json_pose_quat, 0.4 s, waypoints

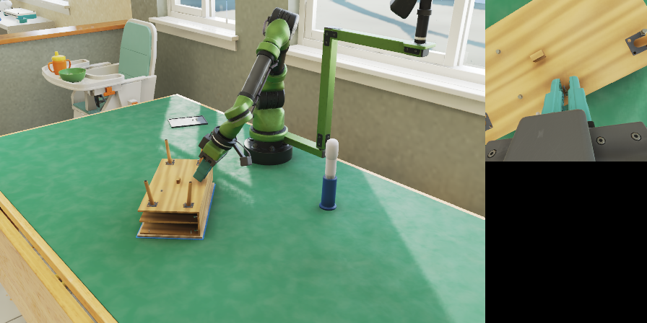R 380 125 96, 27 -44 -86, -88 -48 -3, 11. Camera 1105 1139 717, -59 -68 -42, -76 66 0
{"arm": {"position": [0.380, 0.125, 0.096], "rotation": [0.123, 0.826, -0.497, 0.235], "gripper": 0.011}}

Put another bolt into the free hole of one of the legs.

{"arm": {"position": [0.377, 0.130, 0.097], "rotation": [0.188, 0.790, -0.385, 0.439]}}
